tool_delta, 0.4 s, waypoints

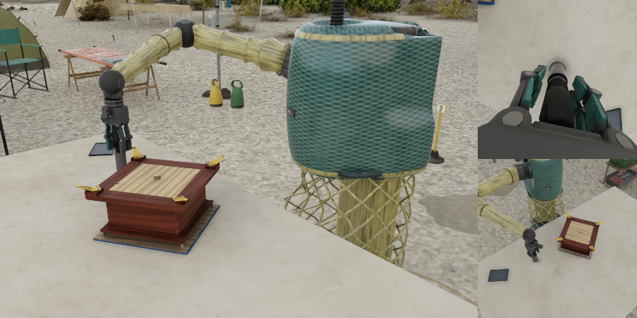R -441 544 1504, 0 100 -1, -87 0 50, 51. Base. Camera 661, 0 37 93, 100 1 0

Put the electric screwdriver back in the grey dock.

R501499425500500500500 B500500500
